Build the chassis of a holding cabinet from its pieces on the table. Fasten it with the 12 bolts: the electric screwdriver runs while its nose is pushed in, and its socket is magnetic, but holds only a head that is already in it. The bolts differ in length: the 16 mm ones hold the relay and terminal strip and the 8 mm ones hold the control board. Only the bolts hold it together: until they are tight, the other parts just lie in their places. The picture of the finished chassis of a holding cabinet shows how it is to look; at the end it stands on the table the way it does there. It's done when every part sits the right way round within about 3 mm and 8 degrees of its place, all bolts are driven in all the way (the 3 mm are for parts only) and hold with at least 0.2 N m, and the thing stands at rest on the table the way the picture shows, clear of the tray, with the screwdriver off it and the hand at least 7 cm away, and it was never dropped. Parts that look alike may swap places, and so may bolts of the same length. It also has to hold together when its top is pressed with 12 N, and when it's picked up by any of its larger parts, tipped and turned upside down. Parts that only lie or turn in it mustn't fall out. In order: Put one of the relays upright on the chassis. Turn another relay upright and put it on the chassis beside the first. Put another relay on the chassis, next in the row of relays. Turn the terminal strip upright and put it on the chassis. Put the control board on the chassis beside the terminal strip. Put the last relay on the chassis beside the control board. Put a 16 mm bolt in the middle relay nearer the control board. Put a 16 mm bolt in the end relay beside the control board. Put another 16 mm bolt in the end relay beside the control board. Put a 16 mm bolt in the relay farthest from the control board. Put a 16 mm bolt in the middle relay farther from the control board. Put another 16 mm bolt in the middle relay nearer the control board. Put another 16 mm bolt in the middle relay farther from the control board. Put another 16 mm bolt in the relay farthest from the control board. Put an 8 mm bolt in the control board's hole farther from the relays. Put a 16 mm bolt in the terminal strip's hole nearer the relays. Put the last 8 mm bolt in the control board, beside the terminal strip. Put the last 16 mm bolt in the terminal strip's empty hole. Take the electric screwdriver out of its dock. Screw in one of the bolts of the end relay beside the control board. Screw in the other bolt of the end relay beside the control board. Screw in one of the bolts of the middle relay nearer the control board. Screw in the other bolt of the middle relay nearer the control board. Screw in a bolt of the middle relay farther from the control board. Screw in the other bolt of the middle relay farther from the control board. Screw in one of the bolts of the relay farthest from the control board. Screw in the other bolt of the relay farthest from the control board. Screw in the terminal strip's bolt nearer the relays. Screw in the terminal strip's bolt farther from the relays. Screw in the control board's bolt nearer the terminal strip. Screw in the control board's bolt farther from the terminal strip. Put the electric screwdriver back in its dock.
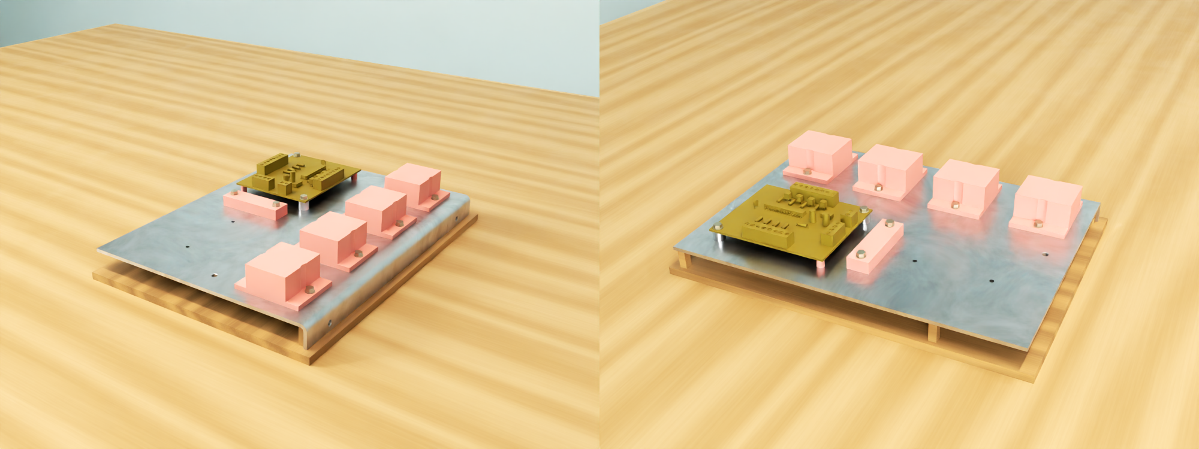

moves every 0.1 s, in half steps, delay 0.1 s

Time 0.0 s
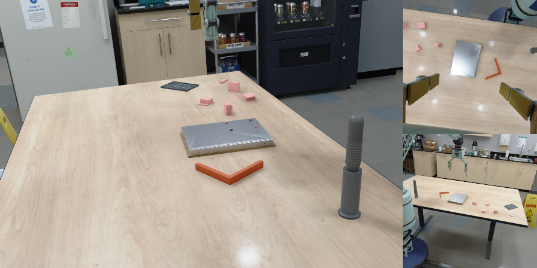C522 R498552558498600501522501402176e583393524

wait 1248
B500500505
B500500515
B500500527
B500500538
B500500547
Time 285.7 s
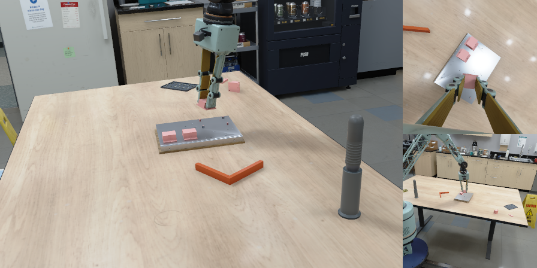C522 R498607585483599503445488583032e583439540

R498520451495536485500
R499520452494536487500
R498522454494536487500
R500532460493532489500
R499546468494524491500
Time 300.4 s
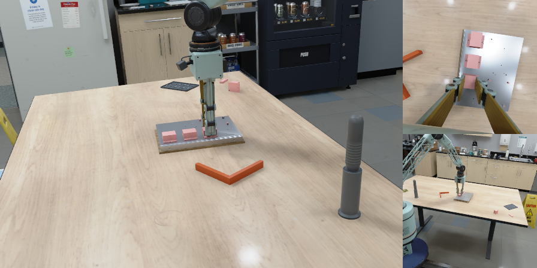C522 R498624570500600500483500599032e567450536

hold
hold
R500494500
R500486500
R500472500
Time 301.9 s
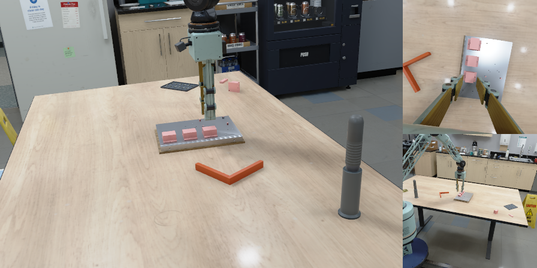C522 R498611570500600500483500599044e574443532

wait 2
B499499500
B495496500
B489491500
B482486500
B476481500
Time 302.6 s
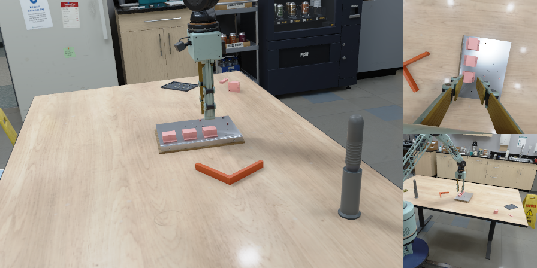C522 R498611572500600500483500599044e573443535

B471476500
B466472500
R500500500 B460468501
B456465501
B452461501
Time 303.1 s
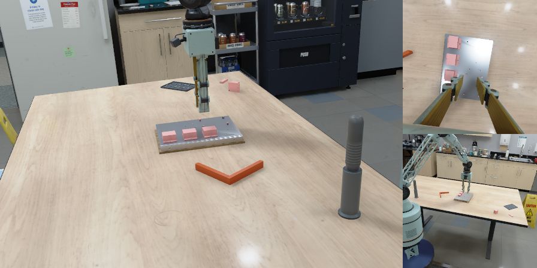C522 R493611592500600500483500599044e569443554

B449459500
B446457500
B444455500
B442453500
B440452501
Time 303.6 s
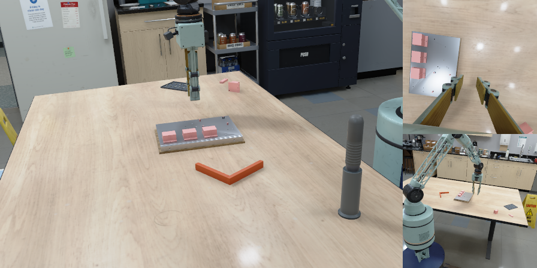C522 R485611624500600500483500599044e561443587

B440452501
B440452501
B441453500
B443454500
B446456500
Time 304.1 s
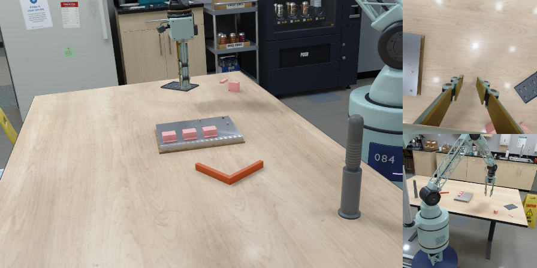C522 R476611662500600500483500599044e552443625

B448459501
B451461500
B455464500
B459468500
B464472501
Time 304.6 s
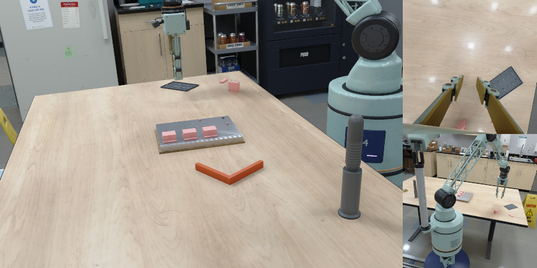C522 R468611697500600499483501599044e543443662

B470475500
B475480500
B481485500
B487490500
B493495500
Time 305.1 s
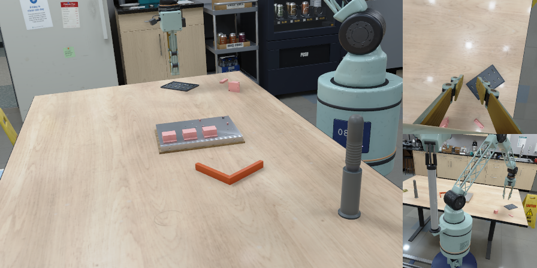C522 R464611713500600499483501599044e540443676

hold
hold
hold
hold
hold
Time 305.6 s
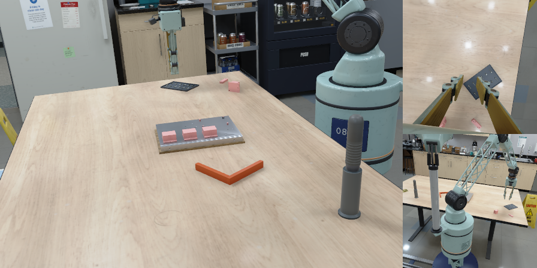C522 R464611715500600500483500599044e539443678

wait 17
R503498502499496502500
R507498504500492504505
R512496507497486508500
R515496510498478511504
R522492514496472514500
